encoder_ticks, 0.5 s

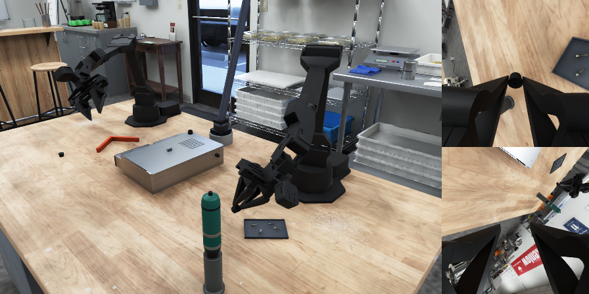R joints 33 20 75 44 43 -11, 505 -62 244, 30 77 -57, -50 63 59, 41. L joints -22 -4 125 47 51 10, 426 490 117, 45 -43 -78, -71 34 -61, 19. Camera 943 953 587, -64 -65 -41, -71 71 -2
2427,2279,2906,2546,2543,1921,41,1803,2002,3474,2585,2629,2167,19

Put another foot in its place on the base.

2491,2283,2842,2676,2531,1886,37,1933,2008,3459,2777,2665,2187,16
